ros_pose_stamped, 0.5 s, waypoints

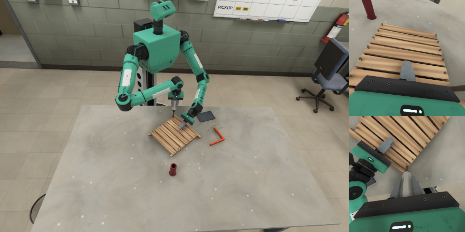R 461 -175 177, 0 -1 -100, -65 -76 1, 27. L 580 -217 42, 0 -83 -56, -100 0 0, 0. Base. Camera 1141 -926 1127, -46 51 -73, 69 72 8
right_pose: {position: {x: 0.4612, y: -0.1753, z: 0.1770}, orientation: {x: 0.938, y: -0.347, z: -0.001, w: 0.005}}
right_gripper: {position: 0.0268}
left_pose: {position: {x: 0.5801, y: -0.2171, z: 0.0424}, orientation: {x: 0.624, y: -0.625, z: 0.332, w: 0.331}}
left_gripper: {position: 0.0000}
base: {forward: 0.0000, left: 0.0000, turn_left: 0.000}

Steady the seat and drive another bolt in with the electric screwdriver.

right_pose: {position: {x: 0.4616, y: -0.1759, z: 0.1738}, orientation: {x: 0.939, y: -0.343, z: 0.000, w: 0.002}}
right_gripper: {position: 0.0138}
left_pose: {position: {x: 0.5799, y: -0.2162, z: 0.0333}, orientation: {x: 0.628, y: -0.630, z: 0.322, w: 0.324}}
base: {forward: 0.0002, left: 0.0002, turn_left: 0.000}
